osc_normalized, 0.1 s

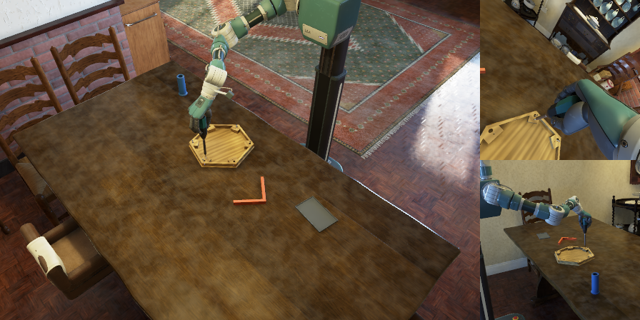R 691 -60 968, -1 1 -100, 100 1 -1, 26, tips 15 25 124, 23 66 125, 5 67 125, -10 43 56, -22 42 51. Base. Camera 1360 918 2011, -46 -52 -72, -73 68 -2

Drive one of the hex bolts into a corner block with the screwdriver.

[-0.002, 0.006, 0.004, 0.000, 0.000, 0.000, 0.76, 0.000, 0.000, 0.000, 0.000, 0.000, 0.000, 0.000, 0.000, 0.000, 0.000, 0.000, 0.000, 0.000, 0.000, 0.000, 0.000, 0.000, 0.000]
